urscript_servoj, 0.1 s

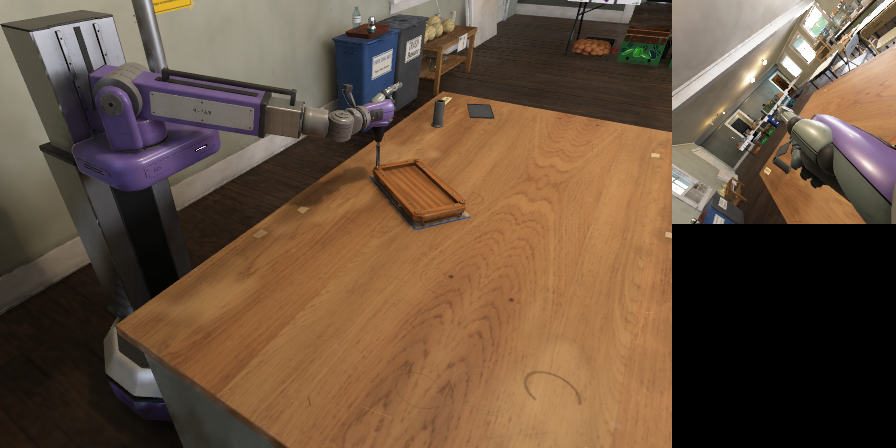R joints -33 80 70 96 -51 -12, 500 524 243, -50 86 -3, 87 50 -2, 0, tips 63 96 80, 22 33 71, 5 32 73, -11 32 74, -28 43 76. Torso joints 595. Base. Camera 1123 -618 698, -47 67 -58, 83 56 -2
servoj([-0.5754, 1.3904, 0.070, 1.6790, -0.8875, -0.2146])
rq_move(255)
set_thumb([0.063, 0.096, 0.080])
set_index([0.022, 0.033, 0.071])
set_middle([0.005, 0.032, 0.073])
set_ring([-0.011, 0.032, 0.074])
set_little([-0.028, 0.043, 0.076])
set_torso([0.595])
set_base([0.000, 0.000, 0.0000])

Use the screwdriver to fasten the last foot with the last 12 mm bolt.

servoj([-0.5751, 1.3910, 0.072, 1.6783, -0.8872, -0.2138])
set_thumb([0.064, 0.096, 0.080])
set_index([0.022, 0.034, 0.065])
set_middle([0.005, 0.033, 0.067])
set_ring([-0.011, 0.032, 0.069])
set_little([-0.028, 0.042, 0.075])
set_base([0.000, 0.000, -0.0001])
